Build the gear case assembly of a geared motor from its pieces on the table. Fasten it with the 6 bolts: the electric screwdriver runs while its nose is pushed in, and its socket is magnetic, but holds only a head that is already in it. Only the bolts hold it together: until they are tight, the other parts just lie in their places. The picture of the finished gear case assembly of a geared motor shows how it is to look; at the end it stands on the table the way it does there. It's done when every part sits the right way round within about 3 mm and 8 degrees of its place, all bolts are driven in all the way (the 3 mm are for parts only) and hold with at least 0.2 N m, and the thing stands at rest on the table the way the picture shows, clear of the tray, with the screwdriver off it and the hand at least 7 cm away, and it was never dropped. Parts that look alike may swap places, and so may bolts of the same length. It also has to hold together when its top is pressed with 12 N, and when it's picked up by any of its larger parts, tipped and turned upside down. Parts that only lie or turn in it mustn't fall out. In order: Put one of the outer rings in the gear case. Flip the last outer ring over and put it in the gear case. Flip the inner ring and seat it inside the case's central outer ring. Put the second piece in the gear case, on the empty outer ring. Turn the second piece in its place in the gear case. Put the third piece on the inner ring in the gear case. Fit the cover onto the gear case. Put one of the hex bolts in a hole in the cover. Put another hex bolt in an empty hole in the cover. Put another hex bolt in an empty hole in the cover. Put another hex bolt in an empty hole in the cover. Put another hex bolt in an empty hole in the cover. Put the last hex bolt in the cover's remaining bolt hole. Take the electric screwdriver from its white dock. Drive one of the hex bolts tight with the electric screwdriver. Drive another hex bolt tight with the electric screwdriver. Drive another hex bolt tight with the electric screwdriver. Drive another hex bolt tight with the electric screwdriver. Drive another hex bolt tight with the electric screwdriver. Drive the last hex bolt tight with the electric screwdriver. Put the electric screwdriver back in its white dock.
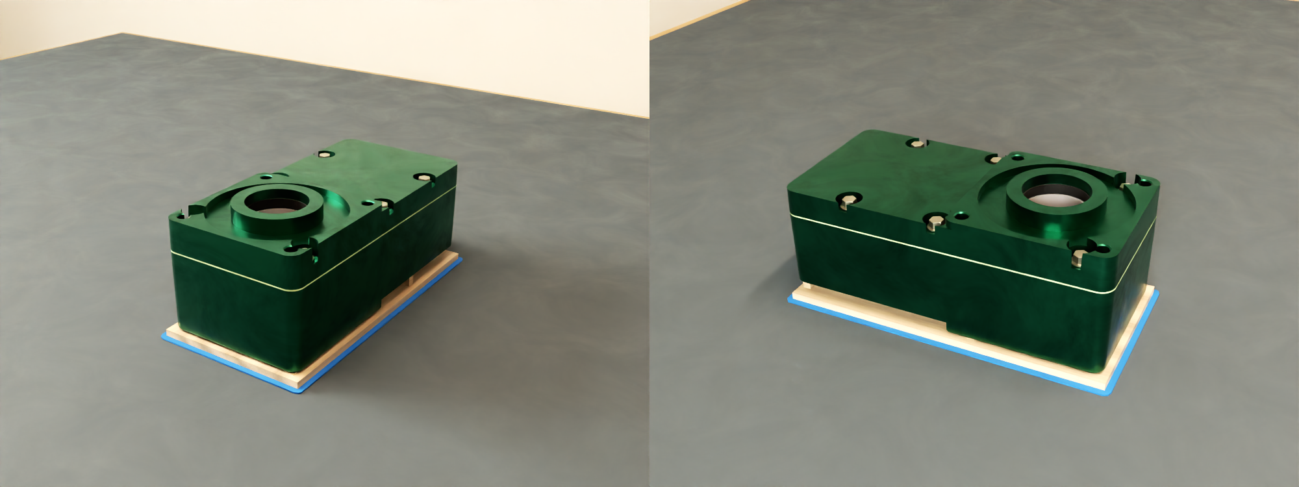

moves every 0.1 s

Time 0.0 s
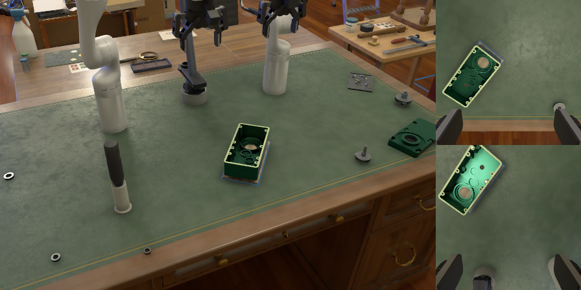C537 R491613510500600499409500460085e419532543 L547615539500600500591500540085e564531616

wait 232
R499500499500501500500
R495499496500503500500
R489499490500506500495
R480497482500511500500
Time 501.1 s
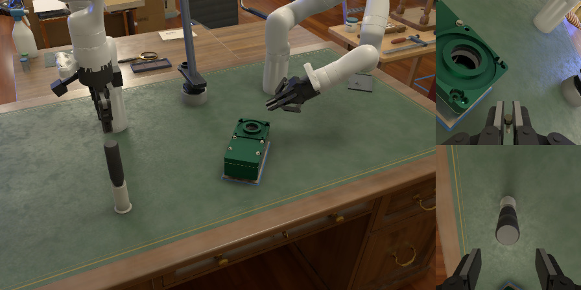C537 R435635454499600500460500591054e412535527 L543675538414552501473453584008e633572582

L476493487470516508500
L478494488472514508500
L481495489475512507500
L486497492481509505500
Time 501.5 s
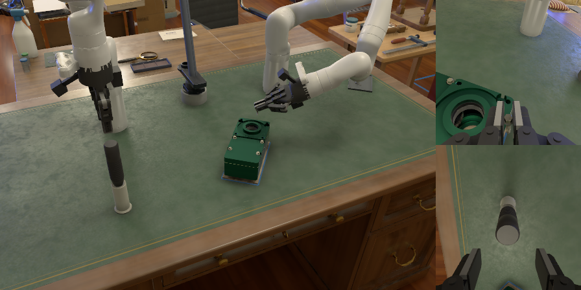C537 R435635454499600500460500591054e413535527 L534672532410543501496489599008e641585579

L491499496488505503500
L496499498494502502500
hold
L500500500
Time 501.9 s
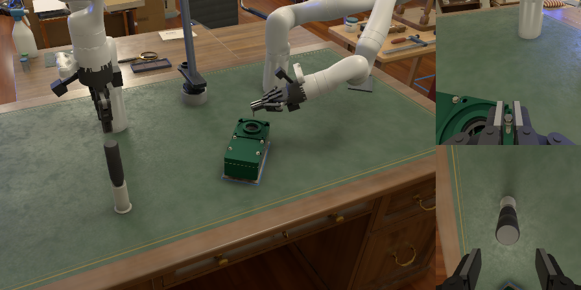C537 R435635454499600500460500591054e413535527 L532671531408540501501501600008e643590578

hold
hold
hold
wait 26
L494500500
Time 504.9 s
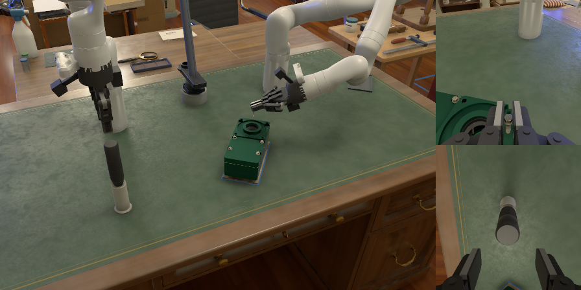C537 R435635454499600500460500591054e413535527 L531671531408540501501501600008e643590578

L487501501
L478503501501500501500
L474506500
L479510501
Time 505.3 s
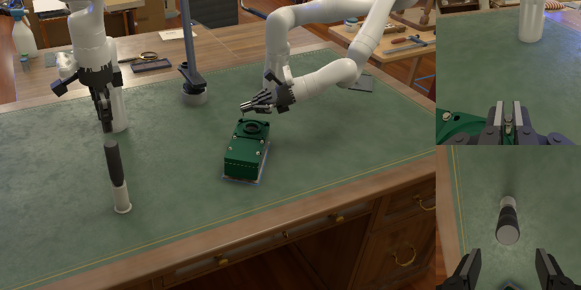C537 R435635454499600500460500591054e413535527 L522673532408539502502500600008e642593573

L491514501
L500514499
L501511500500500501500
L501507500
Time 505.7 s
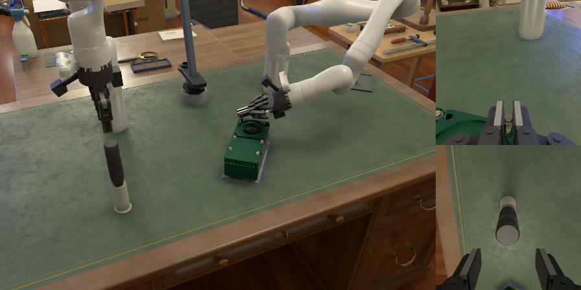C537 R435635454499600500460500591054e412535527 L521679532408538501501500600008e642598570

L501504500
L501502500
L501502500
L500501500
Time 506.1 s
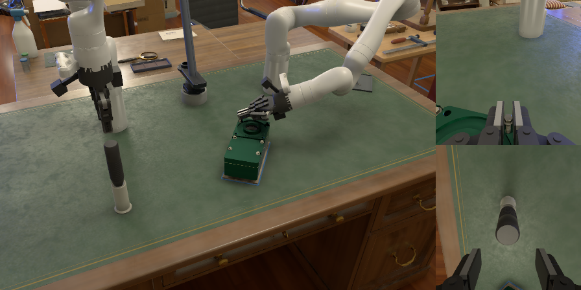C537 R435635454499600500460500591054e412535527 L521680532408538501501500600008e643600570

L499501500
L498501500
L499501500
L500501500
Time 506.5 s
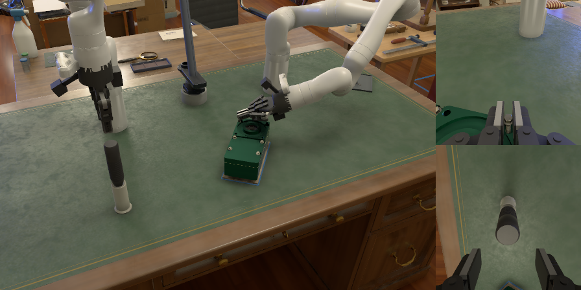C537 R435635454499600500460500591054e413535527 L521680532408538501501500600008e643600569

L501502500
hold
hold
hold
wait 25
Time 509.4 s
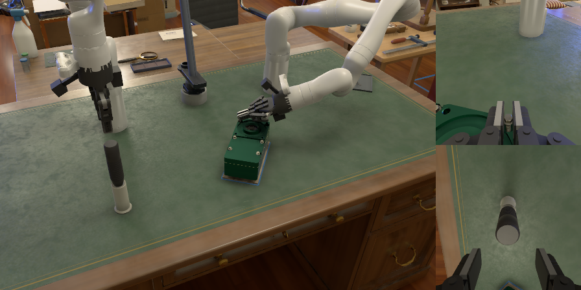C537 R435635454499600500460500591054e413535527 L521680532408538501501500600008e643601569

L500502500
L499504500
L499505500
L500504500500500500514
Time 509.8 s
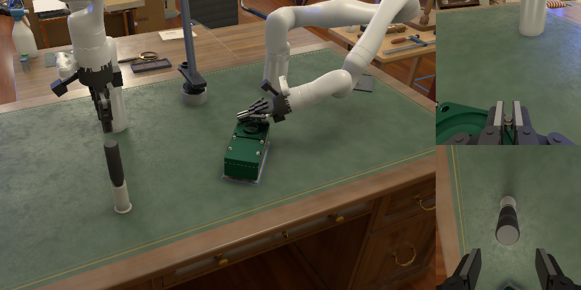C537 R435635454499600500460500591054e413535527 L521682532408538501501500600008e643602569

L500502501500500500509
hold
hold
hold
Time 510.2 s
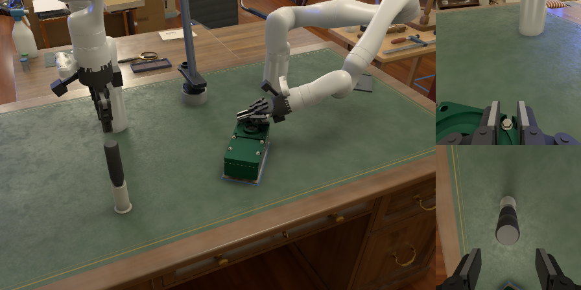C537 R435635454499600500460500591054e413535527 L521682532408538501501500600017e643602569

hold
L501499500
L503494499e497489502
L507488500502499499500
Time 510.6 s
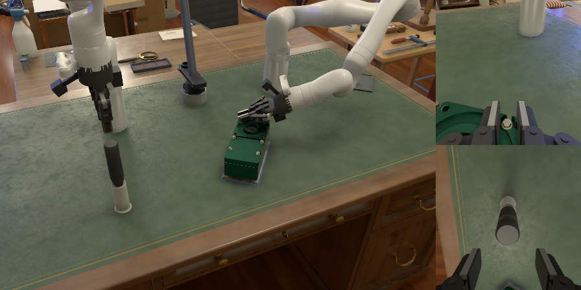C537 R435635454499600500460500591054e413535527 L522680532408538501501500600017e643601569

L515484504508497497500
L522484510515493496500
L527490516523488494500
L528497522530484492500
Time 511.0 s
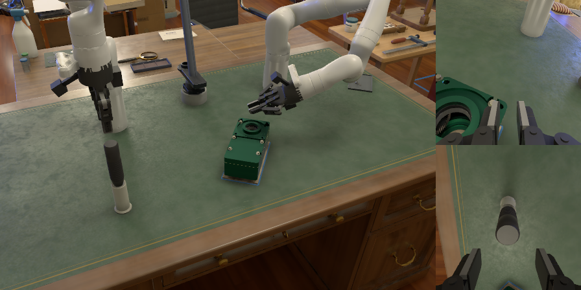C537 R435635454499600500460500591054e412535527 L532675537411545500487474596017e640585577

L530500525532482491500
L531501526532481491500
L532501525531480491500
L530500524530480491503
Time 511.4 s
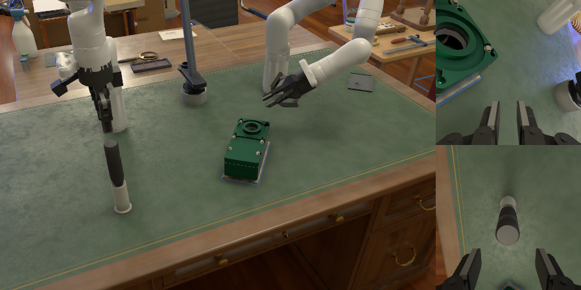C537 R435635454499600500460500591054e412535527 L545676548417556498457439567017e630566587

L530501524529479491500
L530503524528479492500
L529503524526478492500
L529502524526477492503
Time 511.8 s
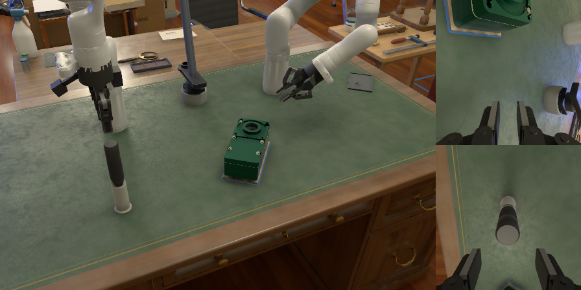C537 R435635454499600500460500591054e412535527 L557676558425566497435427521017e618554594

L529502524525477492503
L529503523524477492503
L529503523523476492496
L530503523523475492500
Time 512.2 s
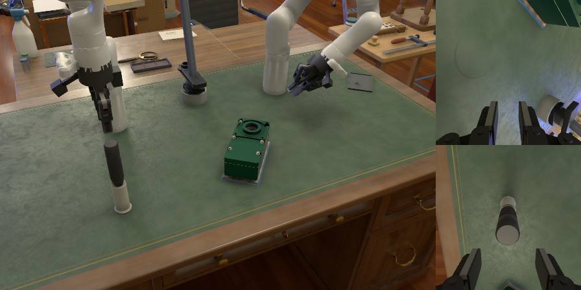C537 R435635454499600500460500591054e412535527 L570677568434575496429436471016e608546598

L530503523522474493500
L530503523521473493500
L529503523521473493500
L529503523520472493500
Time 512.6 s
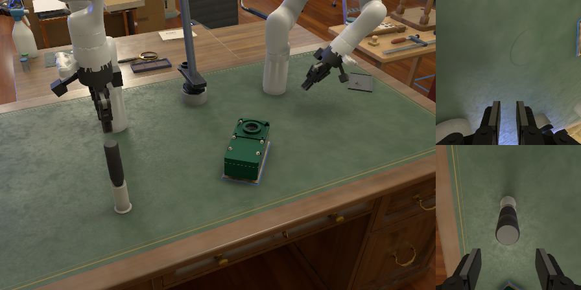C537 R435635454499600500460500591054e412535527 L582678578443582495446457428016e601542602

L529504523519471493500
L530505523518471492500
L531506523518470493500
L532506524517469493500
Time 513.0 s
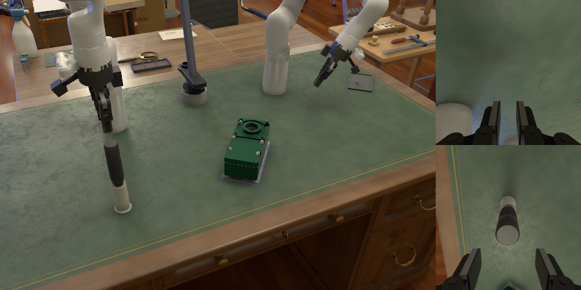C537 R435635454499600500460500591054e412535527 L595680588454588493482484403016e597540604

L534507525516467493500
L534506525515466493500
L534506525514464493500
L536505526514462493500
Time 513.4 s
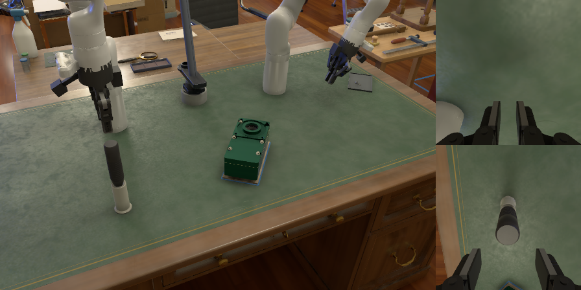C537 R435635454499600499460500591054e412535527 L609682599466594492533503406016e596539605

L537506527513460493500
L538508528512458493500
L538509530510457493500
L539509532508456493500
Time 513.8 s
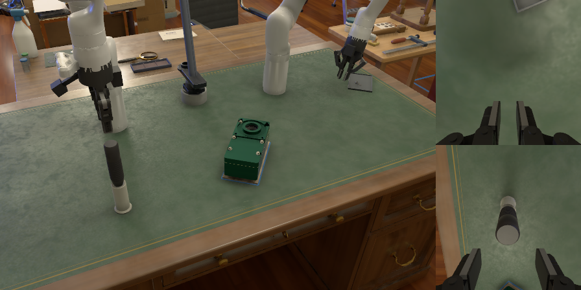C537 R435635454499600499460500591054e412535527 L625685611481598490583510445016e599540604

L540508532506455494500
L540507531505455494500
L539506529503456494500
L534507526501459495500
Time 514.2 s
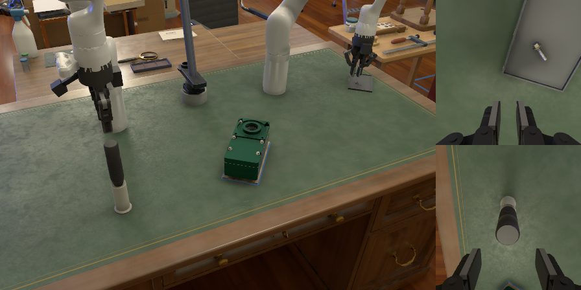C537 R435635454499600499460500591054e412535527 L641688623496599489600505508016e607544605

L529507522500465495500
L522505517499473496500
L514504512499482497500
L509502507499489498500
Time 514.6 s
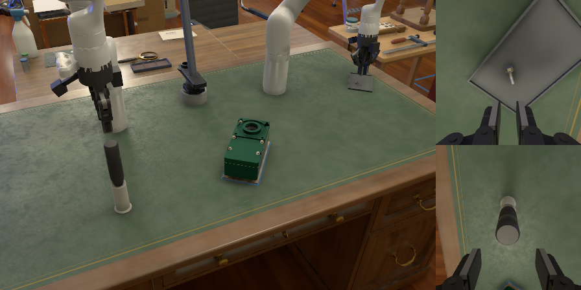C537 R435635454499600500460500591054e412535527 L650691630505599488591501542016e613547606

hold
hold
L500500499
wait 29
L500502500500500500503
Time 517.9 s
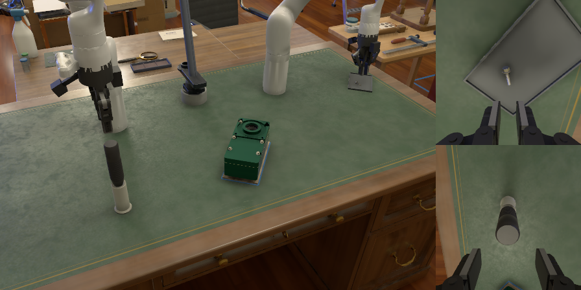C537 R435635454499600500460500591054e413535527 L650691630506599488590500544016e614547607

L500506501500499500503
L499512502500499500494
L498520503
L497525504
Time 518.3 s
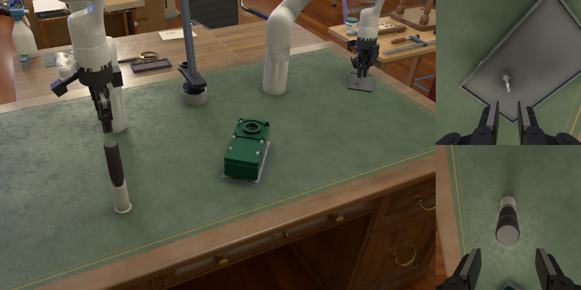C537 R435635454499600500460500591054e412535527 L650696631506599488589500545018e618550608

L498522502
L500514501
L500509500
L499506500
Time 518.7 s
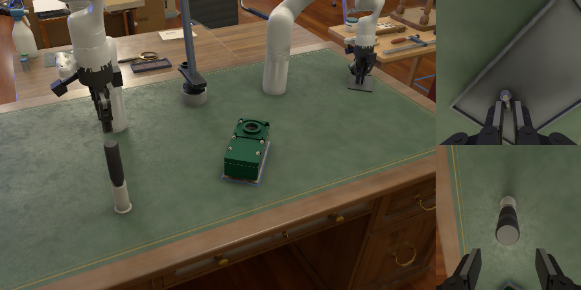C537 R435635454499600500460500591054e412535527 L649703632506599488589501545010e624554611

hold
L500501500
L500501500500500500495
L500501500500500500495
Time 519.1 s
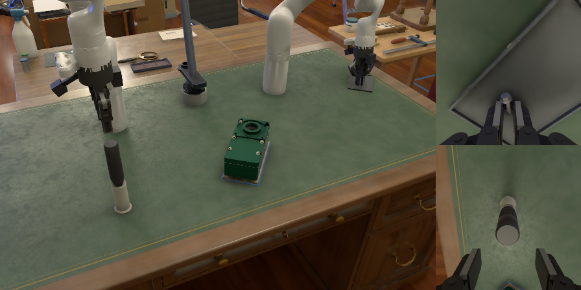C537 R435635454499600500460500591054e413535527 L649703632506599487589500545008e625554611

L500501500500500500495
L500498500
hold
L501501500
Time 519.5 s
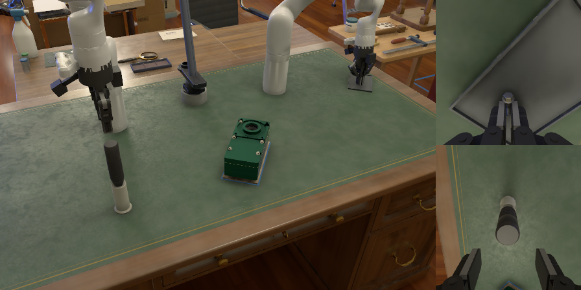C537 R435635454499600500460500591054e413535527 L649703632506599488589500545004e624554611

hold
hold
L500501500
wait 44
L500498500
L500494499
